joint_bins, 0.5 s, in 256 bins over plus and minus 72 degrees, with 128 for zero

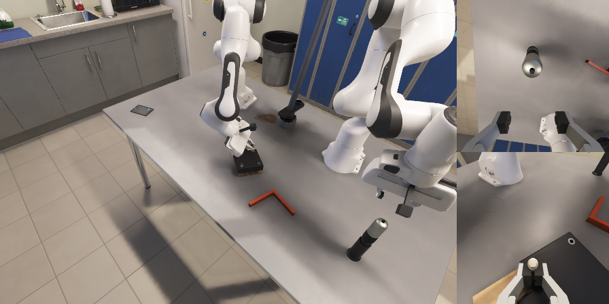R joints 46 25 -7 133 89 58 26, 362 48 84, -39 74 -54, 88 47 0, 4. L joints -40 -18 4 146 2 52 -22, 405 603 282, 0 0 -100, 25 -97 0, 56. Camera 1023 556 841, -51 -51 -69, -72 69 2

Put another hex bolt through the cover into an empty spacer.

128 129 128 128 129 128 127 0 128 128 128 128 128 128 128 179
